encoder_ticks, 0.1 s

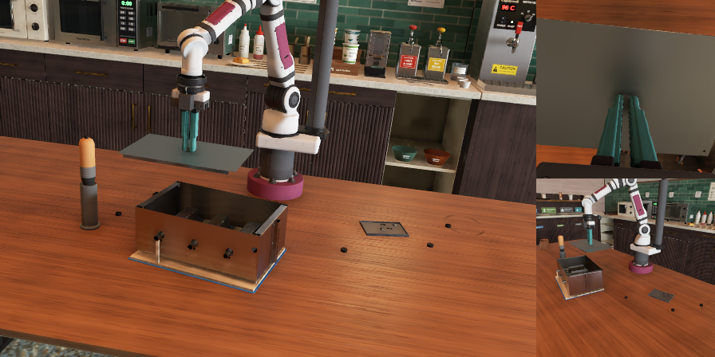R joints 31 13 110 -19 67 -46, 296 -184 963, -1 -1 -100, 6 100 -1, 7. Camera 1500 181 1355, -93 -13 -35, -16 98 8
2404,2201,3298,1828,2807,1525,7

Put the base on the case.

2314,2227,3258,1832,2823,1634,0
